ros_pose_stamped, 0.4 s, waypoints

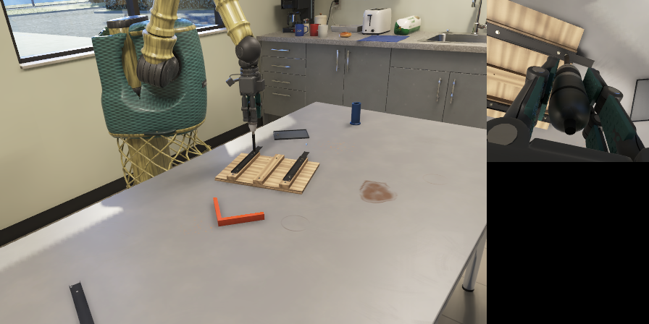R 502 -395 937, 0 2 -100, 18 98 2, 33. Base. Camera 776 -1711 1374, -21 88 -42, 98 21 -6
pose: {position: {x: 0.5019, y: -0.3953, z: 0.9367}, orientation: {x: 0.089, y: 0.996, z: 0.011, w: 0.001}}
gripper: {position: 0.0327}
base: {forward: 0.0000, left: 0.0000, turn_left: 0.000}

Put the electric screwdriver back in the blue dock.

pose: {position: {x: 0.5478, y: -0.3449, z: 0.9963}, orientation: {x: -0.124, y: 0.992, z: 0.010, w: -0.003}}
gripper: {position: 0.0003}
